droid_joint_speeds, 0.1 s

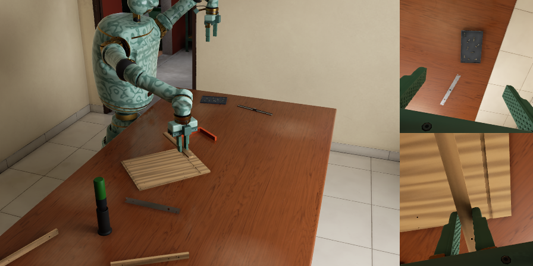R joints 109 54 -121 48 137 -89 -123, 568 -553 106, 0 1 -100, 65 76 0, 18. L joints 148 41 -110 105 164 -114 97, 442 190 377, 0 0 -100, 0 100 0, 110. Torso joints 253. Base. Camera 1132 -1957 937, -30 84 -45, 94 33 1

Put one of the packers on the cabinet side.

[-0.27, -0.21, 0.18, -0.79, 0.21, -0.12, -0.24, 1.00, 0.00, 0.00, 0.00, 0.00, 0.00, 0.00, 0.00, 0.00, 0.000, 0.000, 0.000, 0.00]
